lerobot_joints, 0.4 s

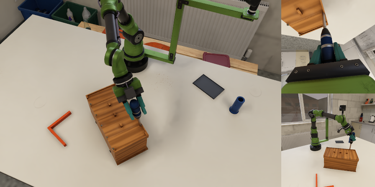R joints 28 23 56 88 -11 54 -38, 478 213 292, 34 51 -79, -70 70 15, 38. Camera 871 370 1014, -54 -20 -82, -36 93 1
{"j1.pos": 28.3, "j2.pos": 22.7, "j3.pos": 56.3, "j4.pos": 88.2, "j5.pos": -11.3, "j6.pos": 54.3, "j7.pos": -37.6, "grip.pos": 41}

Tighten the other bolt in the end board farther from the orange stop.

{"j1.pos": 29.2, "j2.pos": 32.8, "j3.pos": 55.9, "j4.pos": 79.5, "j5.pos": -10.2, "j6.pos": 64.7, "j7.pos": -42.4, "grip.pos": 30}
